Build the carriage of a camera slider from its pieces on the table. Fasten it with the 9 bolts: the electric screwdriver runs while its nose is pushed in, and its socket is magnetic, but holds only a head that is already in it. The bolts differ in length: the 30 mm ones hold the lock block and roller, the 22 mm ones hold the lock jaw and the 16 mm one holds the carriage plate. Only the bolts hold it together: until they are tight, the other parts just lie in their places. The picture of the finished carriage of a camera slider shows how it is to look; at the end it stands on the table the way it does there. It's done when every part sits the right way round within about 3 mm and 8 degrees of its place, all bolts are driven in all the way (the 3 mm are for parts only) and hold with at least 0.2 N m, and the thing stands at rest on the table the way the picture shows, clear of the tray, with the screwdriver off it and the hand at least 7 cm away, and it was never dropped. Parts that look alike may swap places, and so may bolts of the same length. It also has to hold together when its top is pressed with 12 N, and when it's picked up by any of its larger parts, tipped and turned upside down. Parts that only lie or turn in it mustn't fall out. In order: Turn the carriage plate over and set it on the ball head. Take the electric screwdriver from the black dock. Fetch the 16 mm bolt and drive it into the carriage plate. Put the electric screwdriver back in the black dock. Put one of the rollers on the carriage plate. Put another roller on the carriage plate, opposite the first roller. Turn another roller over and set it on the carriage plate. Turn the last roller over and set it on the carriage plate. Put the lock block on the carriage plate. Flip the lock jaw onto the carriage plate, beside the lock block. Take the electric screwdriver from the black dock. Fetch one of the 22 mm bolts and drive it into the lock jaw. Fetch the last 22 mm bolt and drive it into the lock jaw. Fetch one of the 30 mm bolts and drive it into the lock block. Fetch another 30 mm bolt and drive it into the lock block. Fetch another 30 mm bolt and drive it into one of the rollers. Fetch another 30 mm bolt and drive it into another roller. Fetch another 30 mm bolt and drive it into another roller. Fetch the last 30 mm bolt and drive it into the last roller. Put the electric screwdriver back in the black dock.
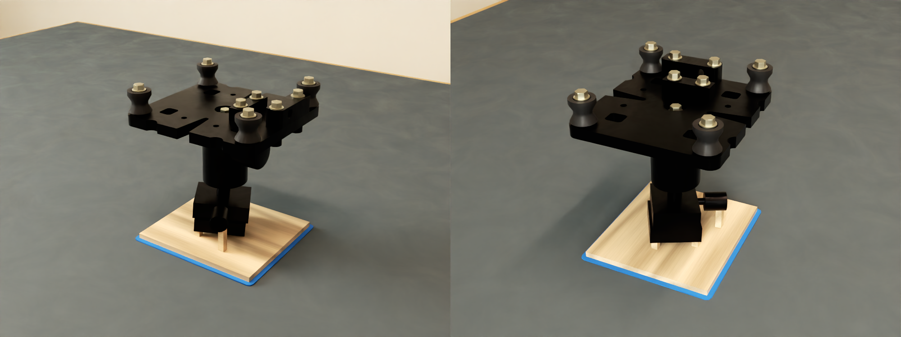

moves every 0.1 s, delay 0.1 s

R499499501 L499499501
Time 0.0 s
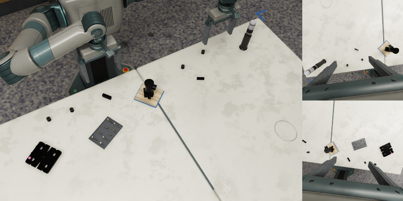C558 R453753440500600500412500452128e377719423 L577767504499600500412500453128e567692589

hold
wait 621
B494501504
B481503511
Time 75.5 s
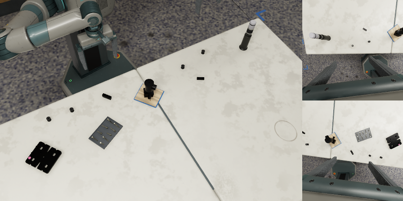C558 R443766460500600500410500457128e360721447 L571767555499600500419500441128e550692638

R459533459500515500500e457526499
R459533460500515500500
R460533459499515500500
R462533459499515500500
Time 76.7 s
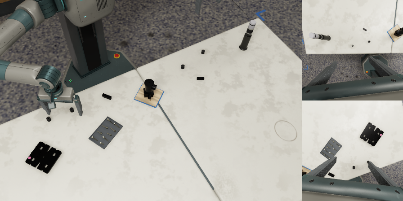C558 R402803415500600501401500511128e326745450 L571767555499600500419500441128e550692638

R462533459499515500500
R462533458499515500500
R461533458499514500500
R461533459499514501500
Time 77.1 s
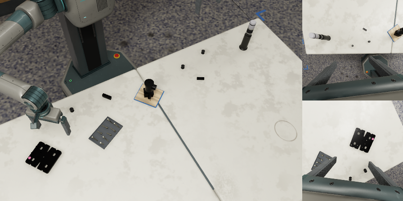C558 R391813402501600501404500526128e322750452 L571766555500600500419500441128e549693638

R463533462499514501500
R467532466499513500500
R477529477499509500500
R488524488
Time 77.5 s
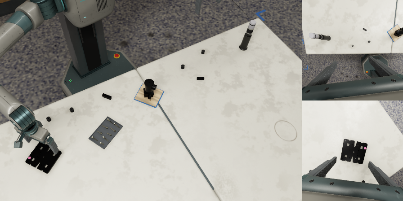C558 R379825389500600501409500542128e322754451 L571767555500600500419500441128e549693638

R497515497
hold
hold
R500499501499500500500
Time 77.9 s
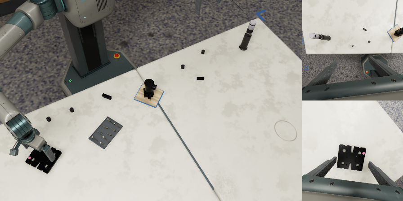C558 R377830387500600501410500543128e322756451 L571767555499600500419500441128e549693638

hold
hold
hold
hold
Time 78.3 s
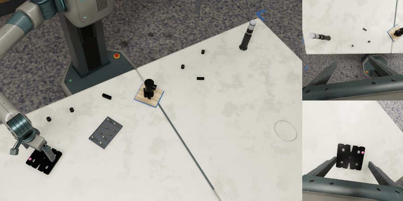C558 R377830387500600500410500544128e322756451 L571767555500600500419500441128e549693638

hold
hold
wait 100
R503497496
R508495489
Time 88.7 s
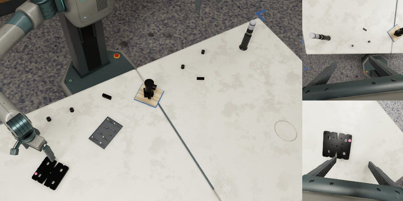C558 R377830386500600500410500543128e322756451 L571766555500600500419500441128e549693638

R515493475
R521491463
R525491456
R525493456
